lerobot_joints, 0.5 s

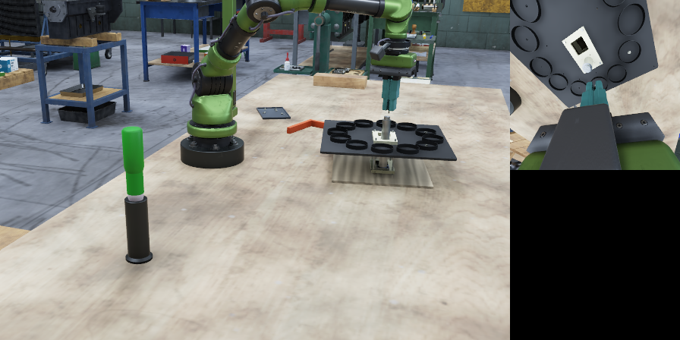R joints 47 47 77 87 -77 100 -79, 452 0 185, 0 0 -100, 99 -17 0, 5. Camera 563 -1418 504, -28 90 -33, 95 30 1
{"j1.pos": 46.8, "j2.pos": 47.2, "j3.pos": 77.4, "j4.pos": 86.8, "j5.pos": -76.5, "j6.pos": 99.6, "j7.pos": -78.7, "grip.pos": 5}

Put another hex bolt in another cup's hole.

{"j1.pos": 53.2, "j2.pos": 53.6, "j3.pos": 76.5, "j4.pos": 92.8, "j5.pos": -80.7, "j6.pos": 92.4, "j7.pos": -100.7, "grip.pos": 0}
